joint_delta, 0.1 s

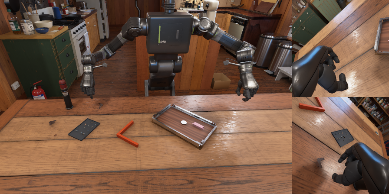R joints -37 38 44 116 60 -64 -13, 267 -504 82, 0 0 -100, 100 -2 0, 22, tips 15 19 125, 15 67 126, 6 44 74, -10 40 66, -21 39 60. L joints 33 61 -33 113 46 -71 37, 474 328 163, 0 0 -100, -100 1 0, 19, tips 17 -23 106, 17 -71 107, 6 -44 74, -10 -40 66, -21 -39 59. Torso joints 320. Base. Camera 1195 -221 658, -84 5 -54, 6 100 0

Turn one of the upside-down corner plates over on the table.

R500500500500500500500495t500501499i500496499m500500500r500500500l500500500 Lt500500499i500500500m500500500r500500500l500500500 B500500500
